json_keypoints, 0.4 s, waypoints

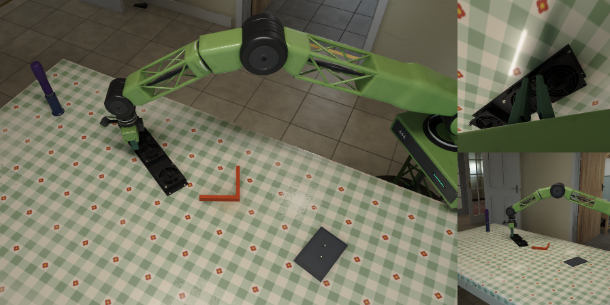R 1079 -331 28, 0 0 -100, -10 -100 0, 11. Base. Camera 1029 597 1084, -19 -60 -78, -95 30 0
{"arm": {"points": [1079.7, -330.3, 148.3, 1081.0, -315.1, 28.3, 1078.0, -346.0, 28.3]}, "base": [0.0, 0.0, 0.000]}

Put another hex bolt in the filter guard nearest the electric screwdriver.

{"arm": {"points": [1057.4, -304.3, 179.2, 1045.7, -297.3, 59.0, 1050.4, -327.9, 60.8]}}
